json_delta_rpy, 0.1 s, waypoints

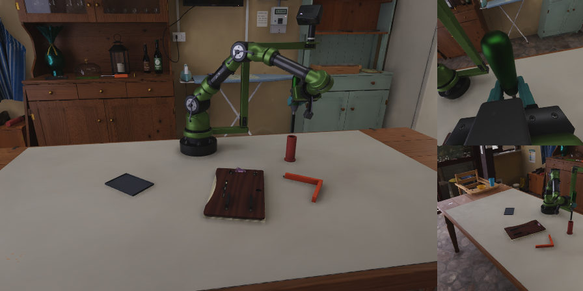R 177 370 250, -87 0 -49, -1 100 0, 33. Camera 1257 -93 507, -92 14 -36, 15 99 0

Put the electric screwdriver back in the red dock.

{"arm": {"position": {"x": -0.9, "y": 0.1, "z": -13.6}, "rotation": {"roll": 0.2, "pitch": 0.2, "yaw": 0.0}, "grip": 0.00}}
